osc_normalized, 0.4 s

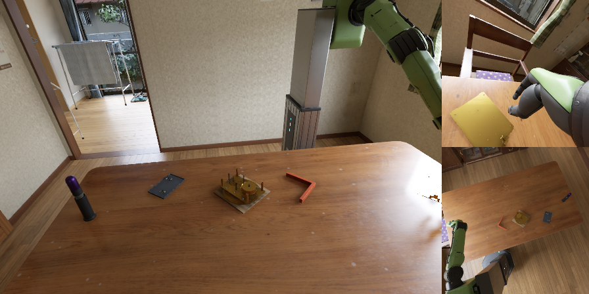R 250 -642 890, 5 4 -100, 83 -55 3, 9, tips 15 30 125, 15 63 125, 7 44 74, -10 40 66. Base. Camera -653 -1261 1440, 3 86 -51, 100 -7 -6

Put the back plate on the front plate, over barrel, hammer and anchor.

[-0.043, -0.025, -0.009, 0.000, 0.000, -0.017, 0.82, 0.000, 0.000, 0.000, 0.000, 0.000, 0.000, 0.000, 0.000, 0.000, 0.000, 0.000, 0.000, -0.004, 0.000, 0.002]
